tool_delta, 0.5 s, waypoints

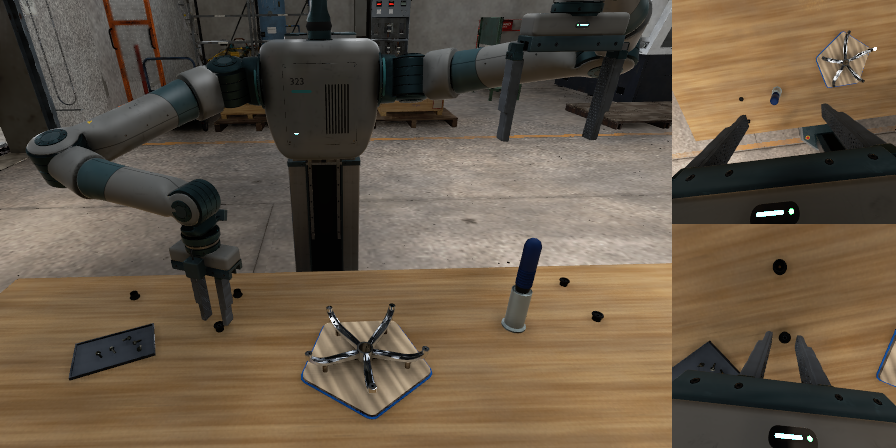R -257 548 647, 0 100 0, 95 0 -32, 40. L 332 165 623, 0 100 0, -100 0 -2, 128. Camera 586, -1 46 89, 100 1 0

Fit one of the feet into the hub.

R500502515500500501490 L500500500
